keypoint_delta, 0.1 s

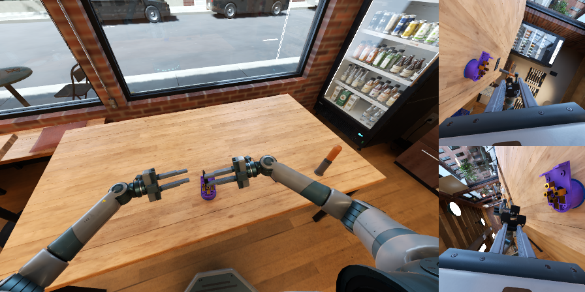R -47 597 369, -97 16 -17, 22 87 -44, 25. L -150 617 403, 92 8 38, -13 -86 49, 34. Base. Camera 778, 0 72 69, 100 0 0

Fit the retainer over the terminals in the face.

R484477498530609490532563518 L485516547500500500500500500 B500500500
